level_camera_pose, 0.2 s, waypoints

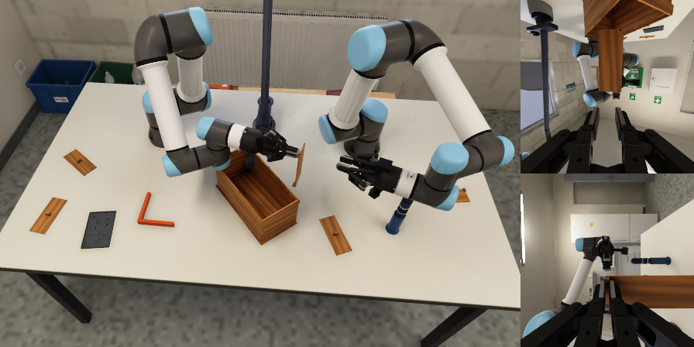R 95 847 762, 94 1 -34, -1 100 1, 5. L 254 847 713, -89 5 45, -45 0 -89, 26. Camera 1197, 0 78 63, 100 0 0
R524712441594501466499600501005 L564712428411505545455500411026

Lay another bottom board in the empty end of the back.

R524712440595507470493600502000 L570715429413512548451499413022
